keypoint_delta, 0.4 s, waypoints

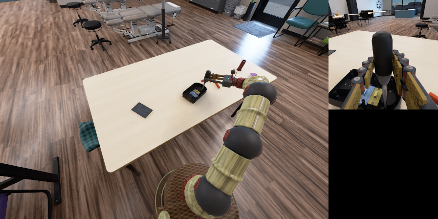R 341 624 764, -88 16 44, 45 0 89, 36. Base. Camera 794, 0 81 59, 100 0 0

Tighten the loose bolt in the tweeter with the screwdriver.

R500503500516500531484501468 B500500500
